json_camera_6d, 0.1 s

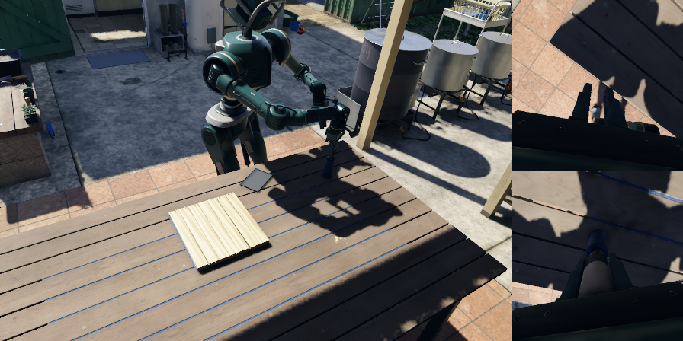R 352 -90 1722, -5 79 61, -54 49 -69, 34. L 354 -236 1961, 22 88 42, -59 46 -66, 20. Base. Camera 1104, 6 -79 -61
{"right": {"position": [0.352, -0.090, 1.722], "rotation": [0.840, 0.364, -0.402, -0.540, 0.488, -0.686], "gripper": 0.034}, "left": {"position": [0.354, -0.236, 1.961], "rotation": [0.774, 0.104, -0.625, -0.593, 0.465, -0.657], "gripper": 0.020}, "base": [0.000, 0.000, 0.000]}

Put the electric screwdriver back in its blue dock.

{"right": {"position": [0.352, -0.084, 1.727], "rotation": [0.840, 0.364, -0.402, -0.540, 0.489, -0.686], "gripper": 0.024}, "left": {"position": [0.354, -0.236, 1.961], "rotation": [0.773, 0.103, -0.625, -0.593, 0.465, -0.657], "gripper": 0.020}, "base": [0.000, 0.000, 0.000]}
